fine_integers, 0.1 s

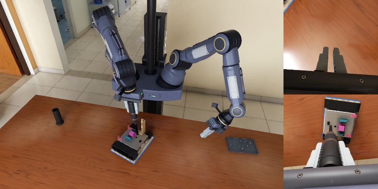R 484 27 270, -2 10 -100, -12 -99 -9, 32. L 386 377 77, 13 -54 -83, -53 67 -52, 9. Base. Camera 1143 244 915, -76 -20 -62, -24 97 -1
48360,2659,27044,-30418,1821,464,3157,38551,37707,7731,8799,-28395,9004,936,0,0,0

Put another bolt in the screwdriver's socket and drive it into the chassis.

49170,958,26775,-31178,364,79,0,37775,41378,7168,3782,-30648,8063,968,-1,4,1
